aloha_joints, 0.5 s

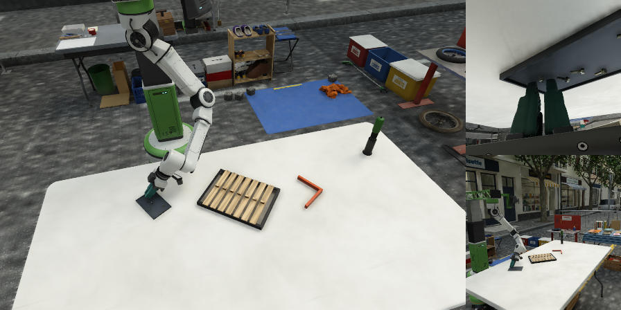R joints -71 41 114 81 -84 -50 78, 700 -116 26, 5 -64 -76, 100 7 0, 10. Torso joints 560. Base. Camera 1609 83 1032, -71 16 -68, 24 97 -3
[-1.235, 0.721, 1.998, 1.406, -1.468, -0.865, 1.363, 0.11, 0.560, 0.000, 0.000, 0.000]

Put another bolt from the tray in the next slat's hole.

[-1.233, 0.713, 1.996, 1.388, -1.472, -0.863, 1.380, 0.11, 0.560, 0.000, 0.000, 0.000]
